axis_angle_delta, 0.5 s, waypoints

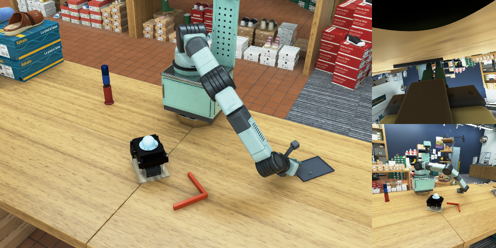R 146 507 24, -83 26 -50, -31 -95 0, 10. Camera 1320 670 973, -72 -40 -57, -48 88 0

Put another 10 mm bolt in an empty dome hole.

position: 0.1 0.0 -0.4; rotation: 0.90 -0.30 -0.31 0.2; gripper: 0.0
